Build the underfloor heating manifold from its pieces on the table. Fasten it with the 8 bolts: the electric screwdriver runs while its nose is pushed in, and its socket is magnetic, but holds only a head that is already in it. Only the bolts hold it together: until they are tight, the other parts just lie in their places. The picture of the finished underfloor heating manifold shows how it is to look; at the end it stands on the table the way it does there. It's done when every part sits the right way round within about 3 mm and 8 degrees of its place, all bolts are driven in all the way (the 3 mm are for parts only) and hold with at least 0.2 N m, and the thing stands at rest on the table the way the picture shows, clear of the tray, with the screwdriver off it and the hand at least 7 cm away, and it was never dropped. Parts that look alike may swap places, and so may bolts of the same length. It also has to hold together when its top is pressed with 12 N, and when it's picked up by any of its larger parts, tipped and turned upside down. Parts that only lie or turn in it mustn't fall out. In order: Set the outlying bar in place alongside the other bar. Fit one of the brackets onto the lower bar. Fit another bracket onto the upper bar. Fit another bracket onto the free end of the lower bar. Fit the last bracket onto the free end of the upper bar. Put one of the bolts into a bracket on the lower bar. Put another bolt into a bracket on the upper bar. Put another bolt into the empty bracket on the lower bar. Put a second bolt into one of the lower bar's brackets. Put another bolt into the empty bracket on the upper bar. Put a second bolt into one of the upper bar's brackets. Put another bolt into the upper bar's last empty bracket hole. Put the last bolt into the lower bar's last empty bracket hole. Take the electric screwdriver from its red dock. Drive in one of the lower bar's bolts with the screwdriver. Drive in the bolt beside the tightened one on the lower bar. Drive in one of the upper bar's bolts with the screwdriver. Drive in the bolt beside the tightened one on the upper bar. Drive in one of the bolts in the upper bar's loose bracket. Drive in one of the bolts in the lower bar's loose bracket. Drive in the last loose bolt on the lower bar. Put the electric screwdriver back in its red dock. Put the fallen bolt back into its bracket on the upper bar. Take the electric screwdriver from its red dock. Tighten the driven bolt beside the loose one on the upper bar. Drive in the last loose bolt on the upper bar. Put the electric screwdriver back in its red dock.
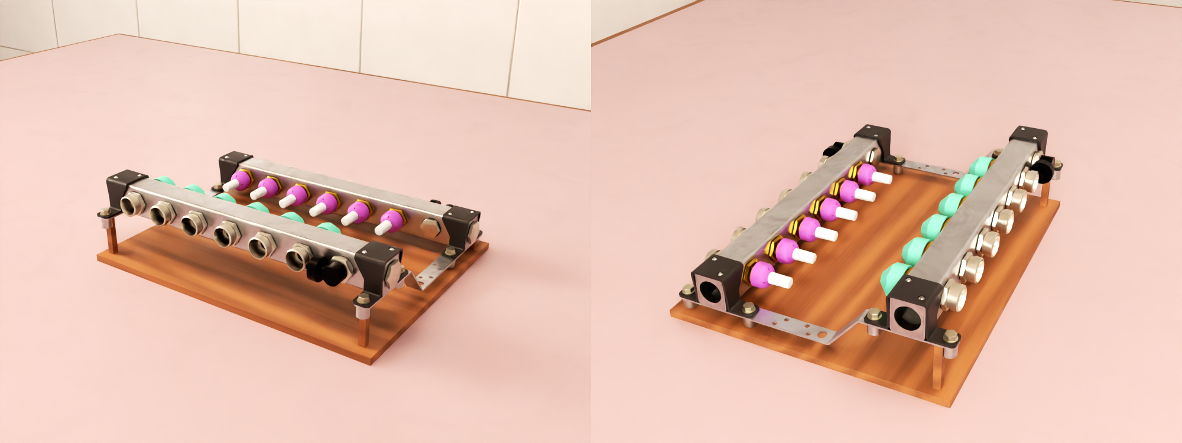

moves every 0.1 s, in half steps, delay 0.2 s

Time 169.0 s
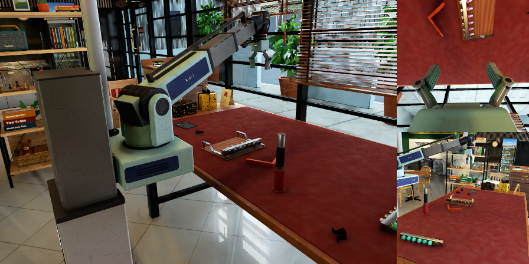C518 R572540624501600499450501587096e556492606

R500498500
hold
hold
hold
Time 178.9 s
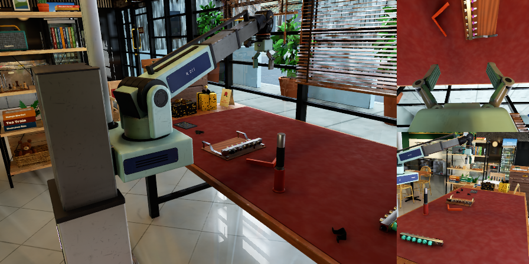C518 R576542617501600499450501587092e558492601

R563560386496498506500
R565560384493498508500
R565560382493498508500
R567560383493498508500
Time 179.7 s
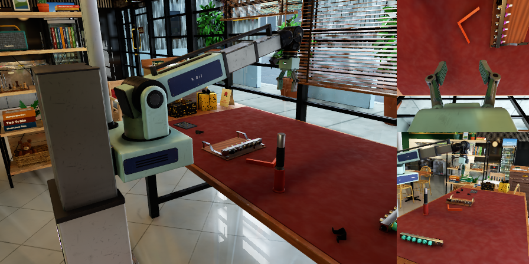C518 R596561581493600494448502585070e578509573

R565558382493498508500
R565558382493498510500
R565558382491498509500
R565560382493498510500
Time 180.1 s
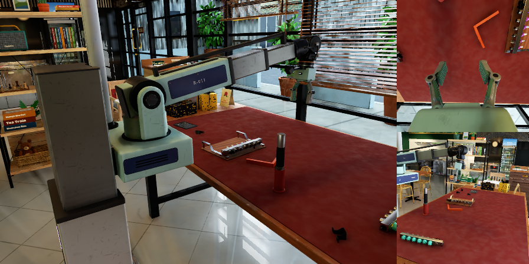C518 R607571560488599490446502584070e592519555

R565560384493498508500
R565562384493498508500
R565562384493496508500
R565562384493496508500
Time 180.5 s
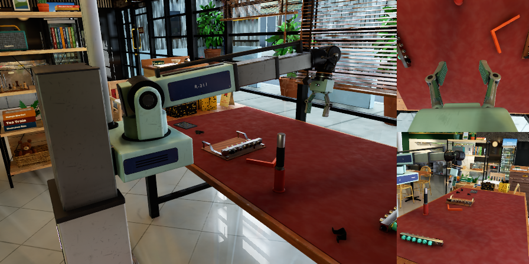C518 R616580544484598487445502584070e601525544

R565560384493496508500
R563560384493498508500
R563560384493498508500
R563560382493498510500
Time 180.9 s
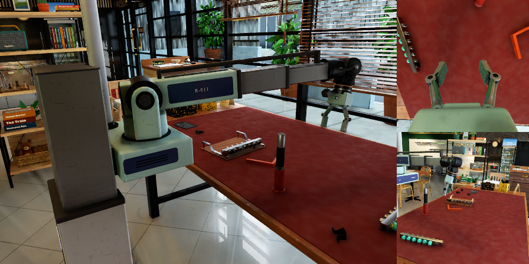C518 R626589526479596483443502582070e613534531

R563560382493498510500
R565560382493496510500
R563560382493496508500
R565560384493496508500
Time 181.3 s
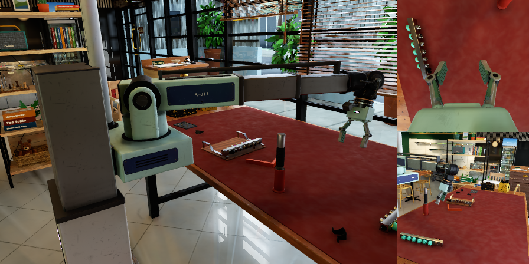C518 R636599507475595480442502582070e625544516

R563564384493498508500
R565568386493498508500
R562572388495498508500
R560576392495498508500
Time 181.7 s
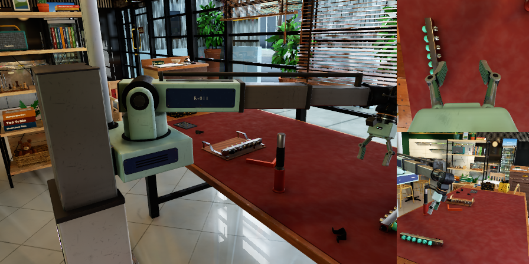C518 R646609489470593477441502581070e637553502

R556578400
R546576415498498504500
R535572434498498502500
R525564454
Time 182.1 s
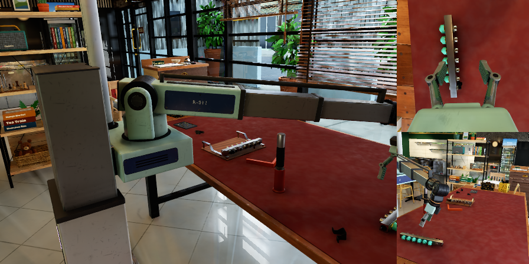C518 R656621472467591474440501580070e649565488

R514556473
R507542486
R502528496
hold
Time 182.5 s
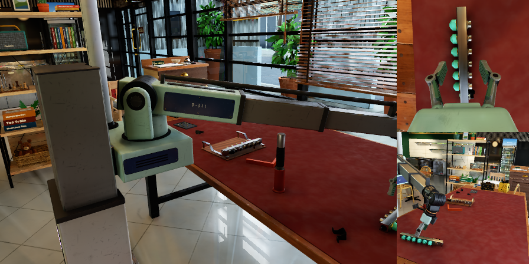C518 R660631465466590473440501580070e654574481

hold
hold
R500500500
hold
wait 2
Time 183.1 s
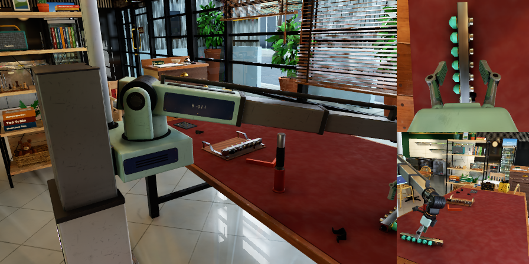C518 R660633465467590473440501580070e655577480

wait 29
R502504500
R504512500
R506522500
R506530500
R504534500
R502532502
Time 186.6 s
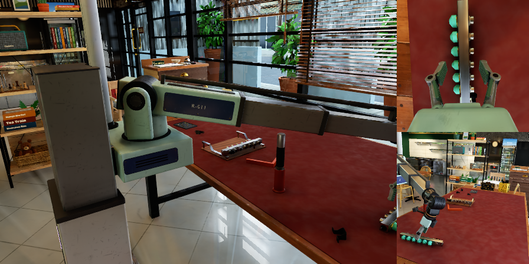C518 R660635465467590473440501580070e655579480

R500526502
R500520502
R500512500
hold
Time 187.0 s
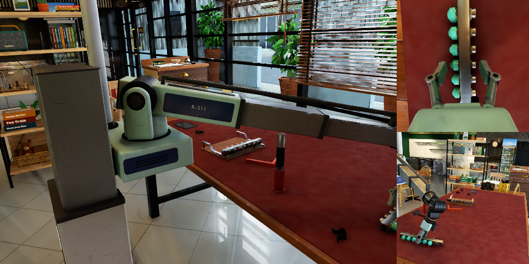C518 R661640465467590473440501580070e656583481

R500504500
R498502500502502500460
R500502500502502500460
R500500498500500500460
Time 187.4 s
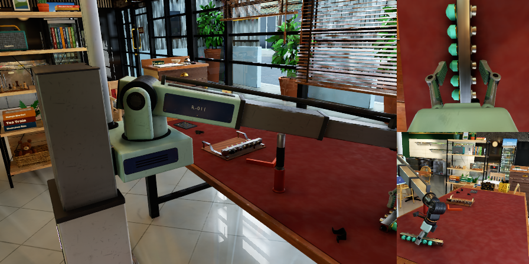C518 R661641465467590473440501580070e656585481

hold
R498500500500500500490
R498500500500500500490
R498500500500500500490
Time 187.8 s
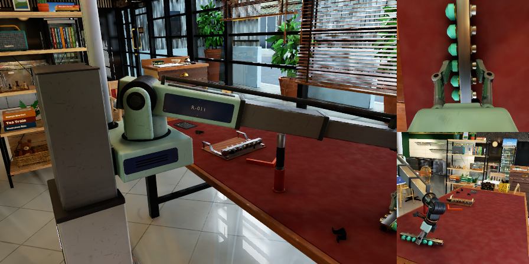C518 R661641465467591474440501580054e656585480

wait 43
R498490500
R498476500
R494454506502498502500
R489436515502494502500
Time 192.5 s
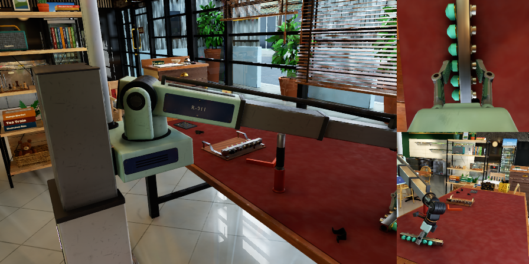C518 R661641465467591474440501580054e655585480

R478422532506484504500
R466418550510474507500
R455420565513466509500
R446426574515460511500
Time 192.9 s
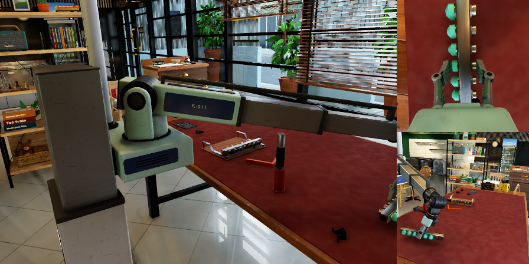C518 R659632468467591474436499577054e654578482

R442434580517456513500
R442436582519456513500
R446446574525462510500
R455456563534470505500
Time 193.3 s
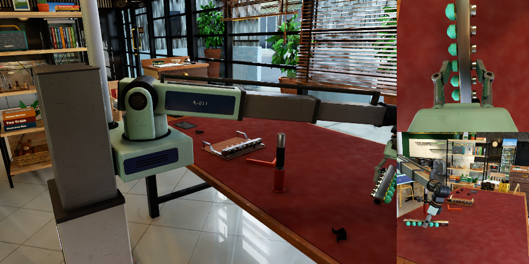C518 R651621479467591474421489561054e646567492

R464466549540478499500
R469472540546484497500
R473476534548486496500
R476478532549488494500
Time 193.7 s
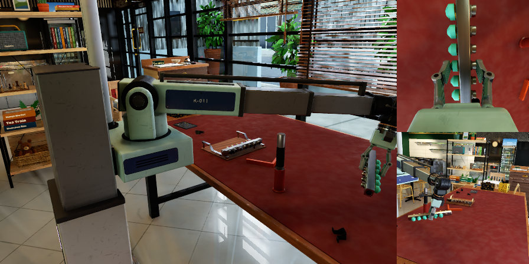C518 R643615489469594485413477543054e638560497

R476478532549488494500
R476478532549488492500
R476478532549488492500
R476478532549488490500
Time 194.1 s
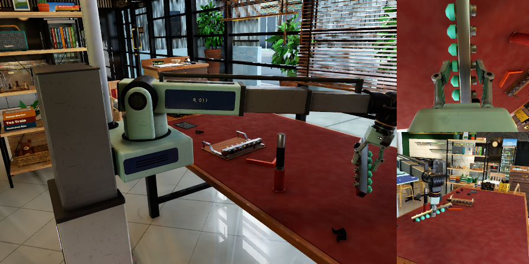C518 R639612495472595509409470530054e632556490

R474478532547490489500
R474480532547490487500
R474480532547490485500
R473482534549490486500
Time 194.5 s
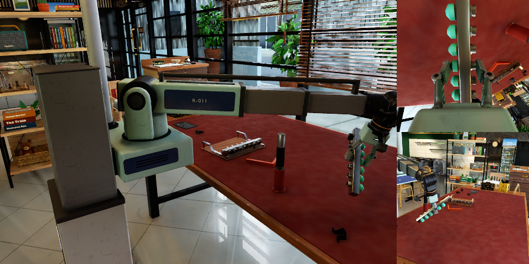C518 R635610500475592532406469516054e625555483

R474482532549490486500
R474482532547490483500
R476484532547492483500
R473486534547492481500
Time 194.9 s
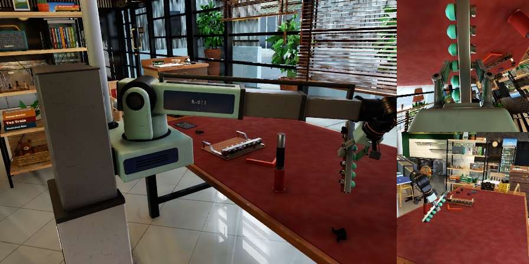C518 R631607505480582554403475503054e619558477

R473486534547494481500
R473488534547494481500
R471492536547496483500
R469496536547498483500
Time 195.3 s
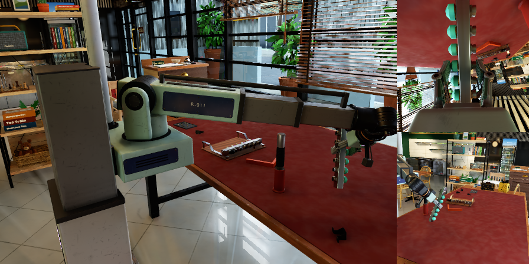C518 R627606511485567572401485493054e612563472

R469506534541500485500
R474518530533500488500
R482526523521500493500
R489528513512500497500
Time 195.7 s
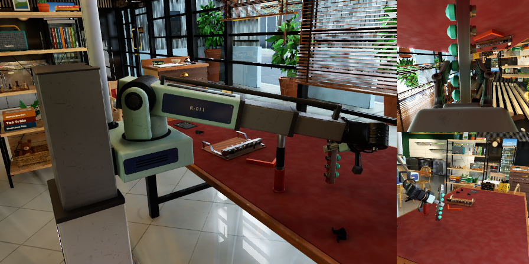C518 R622606517489549587401497489054e606572470

R494520506
hold
hold
R500500500
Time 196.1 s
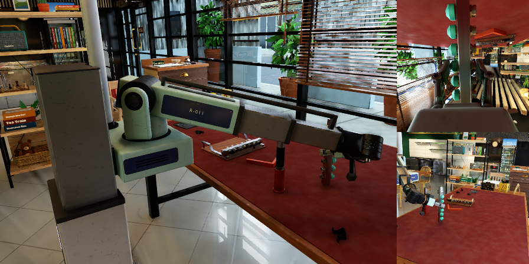C518 R621611519490543590401499489054e603580471

hold
hold
hold
hold
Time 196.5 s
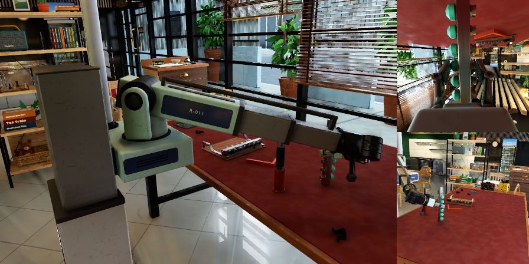C518 R621611519490543590401499489054e603580471

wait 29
R500500500
R500502500
R500504500
hold
hold
R500500500
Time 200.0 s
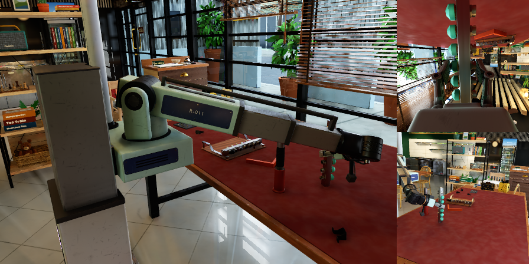C518 R621612519490543590401499489054e603581471

R498502500
hold
hold
R500502500
hold
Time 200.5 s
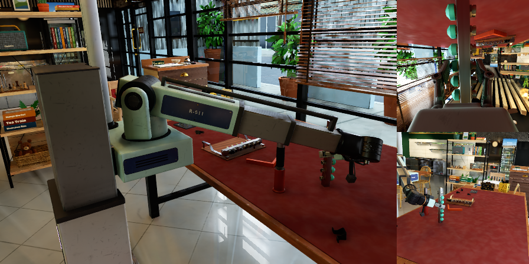C518 R621612519490543590401500489054e603581471

hold
hold
hold
hold
hold
hold
hold
hold
hold
hold
hold
hold
hold
hold
hold
hold
hold
hold
hold
hold
R500504500
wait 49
R500506500
hold
hold
hold
hold
hold
hold
hold
hold
hold
hold
hold
hold
hold
hold
hold
hold
hold
hold
hold
hold
hold
hold
hold
R500508502498500500516
hold
hold
hold
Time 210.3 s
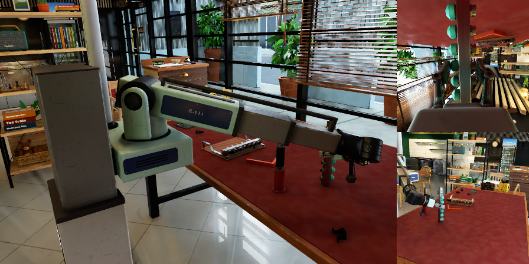C518 R621612519490542590401500489054e603582471

hold
hold
hold
hold
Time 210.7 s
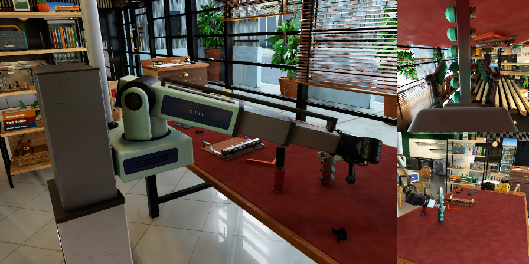C518 R621613520490543590401500489071e603582471

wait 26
R500500496
R501494486
R504488474
R505480458
R506472444498500500500
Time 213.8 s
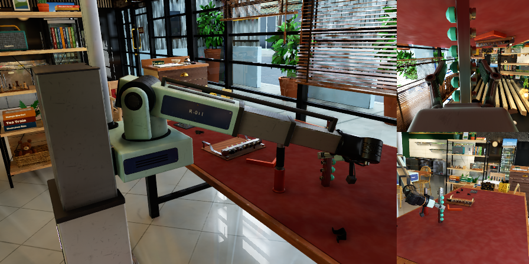C518 R621612518490543590401500489071e603582470

R507460426490500499500
R508446414482500499500
R508430420470500496500
R507422434460500495500
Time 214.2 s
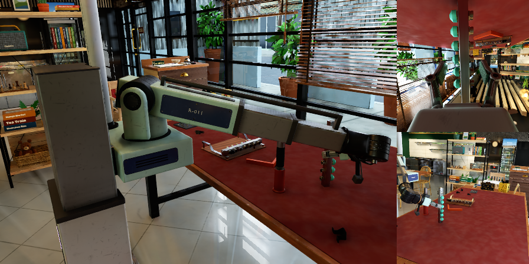C518 R622608509490545589401500489071e603578464

R505416458454500495500
R502418478452500494500
R500422498450500494500
R497426514450500494500
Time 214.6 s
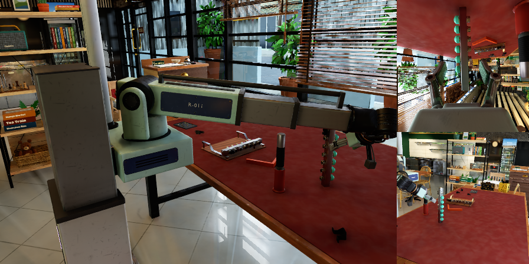C518 R623594499492565575401500489071e603555460

R496428526448500494500
R495432536450500494500
R495438546450500494500
R496444554450500494500
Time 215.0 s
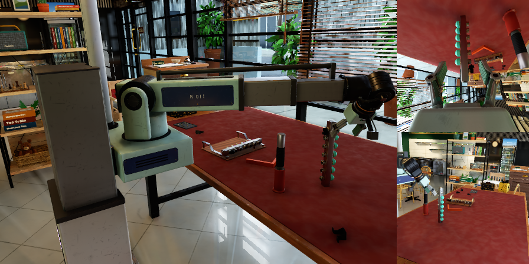C518 R622582502494584554401500489071e601536473

R495452562448500494500
R493458568448500494500
R493466572448500494500
R491474574450500494500
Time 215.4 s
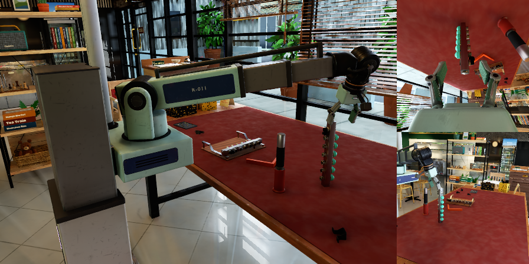C518 R622575509497594533401500489071e600526488

R492482578450498494500
R490492577450498494500
R490500577450500492500
R490510575448500492500
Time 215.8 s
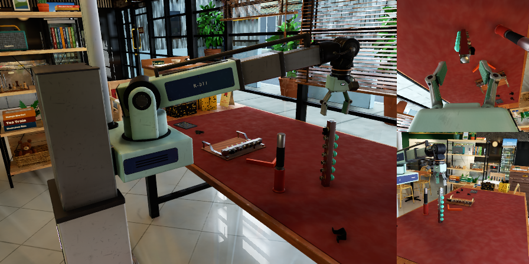C518 R621571521500600505401500489071e597518511

R491520574448500494500
R493528570448500494500
R493538564450500494500
R492544558450500494500
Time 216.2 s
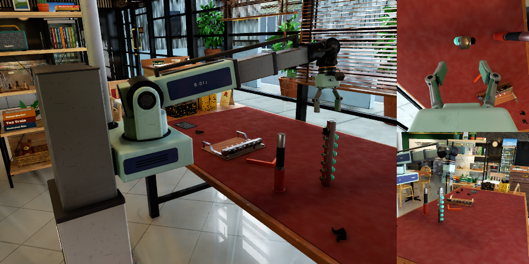C518 R619573535503597474401500489071e594521540

R492550550450500494500
R493556542450498494500
R496562532448498494500
R497568518448498494500
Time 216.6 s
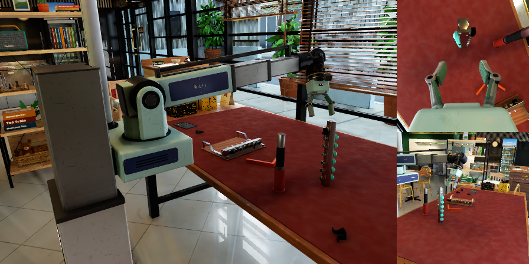C518 R618580543506586449401501488071e593533560

R500576496450500494500
R502584474452500492500
R504586450460500495500
R507582434468500496500
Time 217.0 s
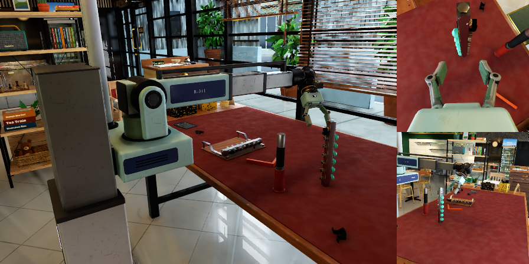C518 R618590544509571430401500488071e592546570

R507568430
R507554434490500499500
R506540446
R505530458
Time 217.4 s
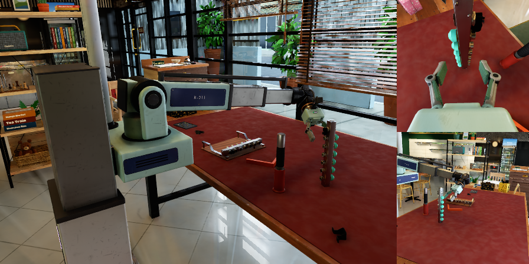C518 R619603535510558419401501488071e592565569

hold
hold
hold
hold
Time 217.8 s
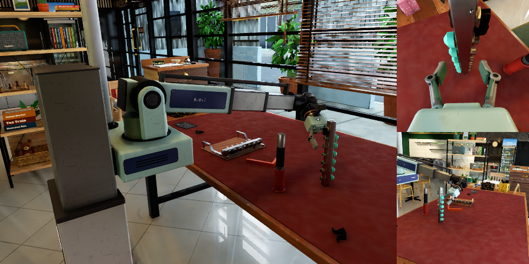C518 R619607529510557419401500488071e592570563

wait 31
R500502496
R501506490
R503512482
R504516476
R504518474
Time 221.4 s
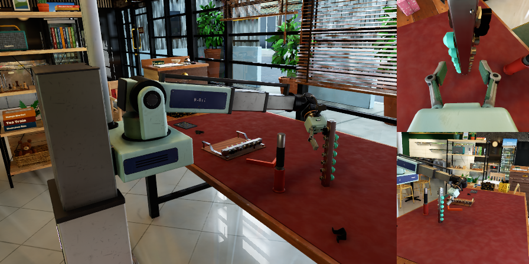C518 R619608528510557419401500488071e592570562

R502518476
R501516480
R501512486
R501508490
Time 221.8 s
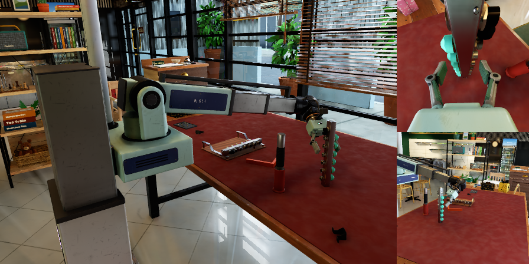C518 R620611524510557419401500488071e593573558

hold
hold
R500500498500500500460
R500500500500500500460
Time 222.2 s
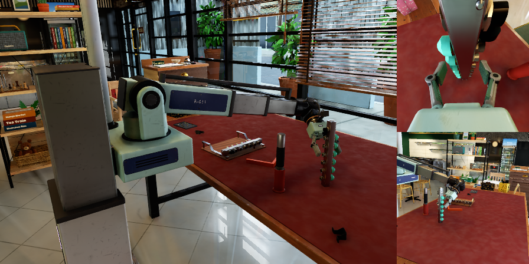C518 R620612522510557419401500488071e593574557

R500500500500500500460
hold
R500502500500500500490
R500502500500500500490
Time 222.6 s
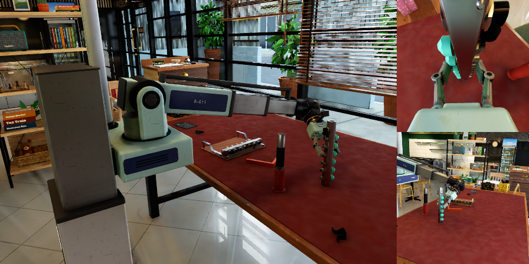C518 R620612522510557419401500488054e593574557

R500502498500500500490
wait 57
R500492500
R500478500
R496462506
R487444515500500498500
